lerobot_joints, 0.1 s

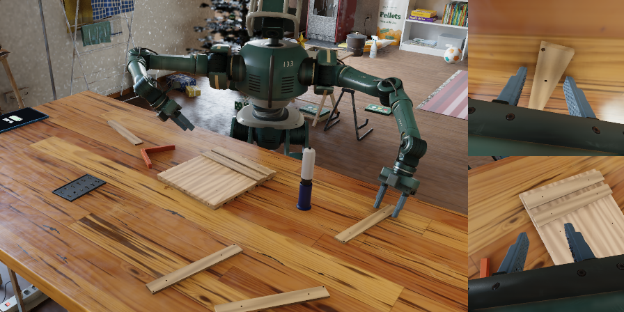R joints 123 78 -123 103 -41 79 66, 382 -286 897, -12 68 -73, 76 53 37, 54. L joints 96 42 -121 45 -47 58 -54, 642 391 776, 30 -30 -91, 69 72 -1, 56. Torso joints 249. Base. Camera 1942 39 1592, -89 -9 -45, -11 99 2
{"right_j1.pos": 122.6, "right_j2.pos": 77.9, "right_j3.pos": -123.1, "right_j4.pos": 103.5, "right_j5.pos": -40.8, "right_j6.pos": 79.1, "right_j7.pos": 65.7, "right_grip.pos": 49, "left_j1.pos": 95.7, "left_j2.pos": 42.4, "left_j3.pos": -120.8, "left_j4.pos": 45.2, "left_j5.pos": -46.7, "left_j6.pos": 58.3, "left_j7.pos": -53.9, "left_grip.pos": 51, "t1.pos": 249.4, "forward.pos": 0.0, "left.pos": 0.0, "turn_left.pos": 0.0}

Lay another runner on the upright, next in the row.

{"right_j1.pos": 122.6, "right_j2.pos": 77.9, "right_j3.pos": -123.1, "right_j4.pos": 103.5, "right_j5.pos": -40.8, "right_j6.pos": 79.1, "right_j7.pos": 65.7, "right_grip.pos": 49, "left_j1.pos": 95.7, "left_j2.pos": 42.4, "left_j3.pos": -120.8, "left_j4.pos": 45.1, "left_j5.pos": -46.7, "left_j6.pos": 58.4, "left_j7.pos": -54.0, "left_grip.pos": 14, "t1.pos": 249.3, "forward.pos": 0.0, "left.pos": 0.3, "turn_left.pos": 0.0}
